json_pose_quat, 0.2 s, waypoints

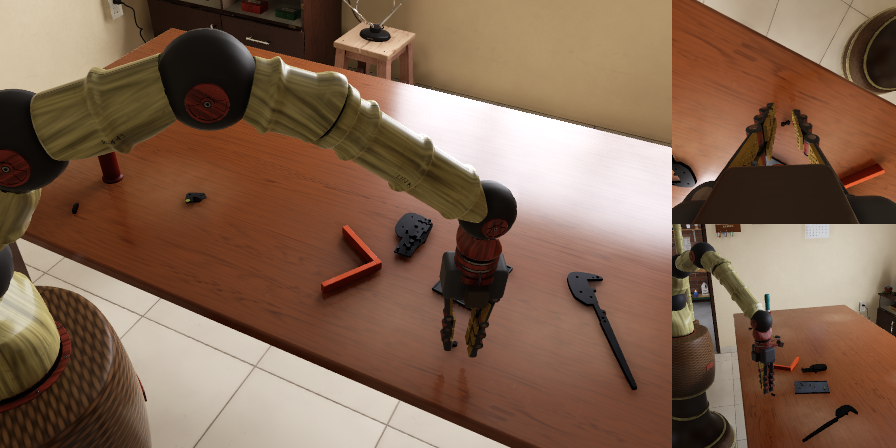R 671 -296 62, 0 1 -100, -84 54 0, 26. Base. Camera 123 -770 901, 41 64 -65, 84 -54 0
{"arm": {"position": [0.671, -0.296, 0.062], "rotation": [0.002, -0.477, 0.879, 0.003], "gripper": 0.026}, "base": [0.000, 0.000, 0.000]}

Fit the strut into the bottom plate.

{"arm": {"position": [0.678, -0.283, 0.047]}}
